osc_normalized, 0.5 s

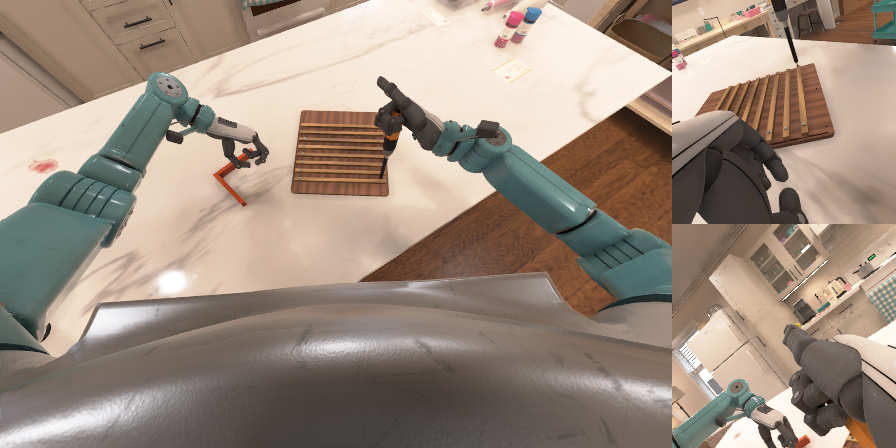R 453 -84 229, -26 97 -6, 95 26 14, 0, tips 55 100 78, 22 40 58, 5 35 59. L 522 192 45, -36 -12 -93, -26 96 -3, 3, tips 18 -34 106, 19 -60 108, 6 -43 74. Base. Head -4 68. Camera 136 -4 549, 37 -3 -93, -7 -100 0

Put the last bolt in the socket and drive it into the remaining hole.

[-0.004, 0.001, -0.030, 0.000, 0.000, 0.000, 1.00, 0.000, 0.000, 0.000, 0.000, 0.000, 0.000, 0.000, 0.000, 0.000, 0.000, 0.000, 0.000, 0.000, 0.000, 0.000, 0.95, 0.000, 0.000, 0.000, 0.000, 0.000, 0.000, 0.000, 0.000, 0.000, 0.000, 0.000, 0.000, 0.000, 0.000]
